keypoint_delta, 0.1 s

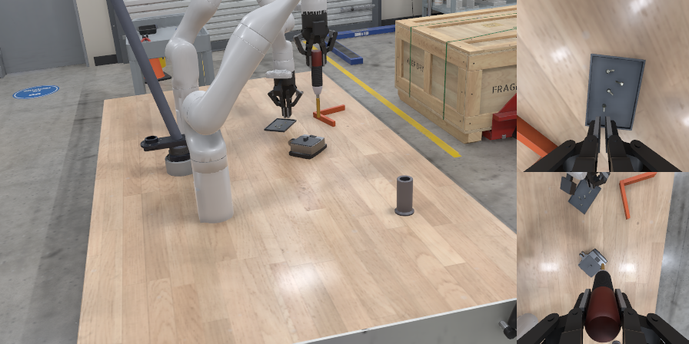R 135 463 1807, 0 100 0, 98 0 20, 33. L 41 707 2065, 0 100 0, -95 0 32, 6. Camera 753, -4 41 91, 100 9 0

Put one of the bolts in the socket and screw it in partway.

R500499500509500502491500498 L499503499496500501505500498
